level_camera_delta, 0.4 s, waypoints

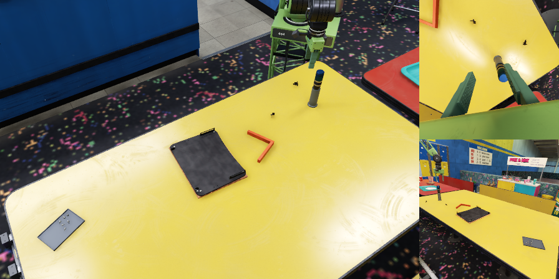R 404 935 1305, -2 100 0, -3 0 100, 60. Base. Camera 1971, -2 73 68, 100 3 0

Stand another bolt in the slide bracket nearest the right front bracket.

R500500500 B576442485
